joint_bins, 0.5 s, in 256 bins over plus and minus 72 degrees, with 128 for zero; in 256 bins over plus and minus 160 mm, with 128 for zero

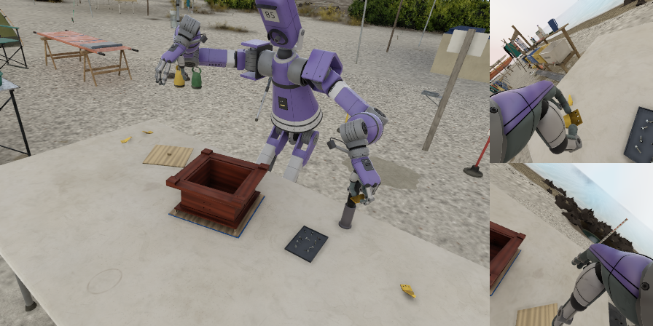R joints 113 50 -53 103 -114 99 -137, 554 -225 400, 0 0 -100, 100 0 0, 96, tips 15 -12 123, 21 106 124, 4 106 125, -13 107 122. L joints 58 66 -18 83 33 -83 60, 514 588 187, 2 3 -100, -49 -87 -3, 14, tips 17 -27 107, 18 -66 109, 6 -45 63, -10 -43 55. Torso joints 425. Base. Camera 1416 781 763, -71 -51 -49, -61 79 7

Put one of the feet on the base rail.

128 128 128 128 128 128 128 255 128 128 128 128 128 128 128 128 128 128 128 128 128 128 128 127 128 128 128 0 128 128 128 128 128 128 128 128 128 128 128 128 128 134 60 128
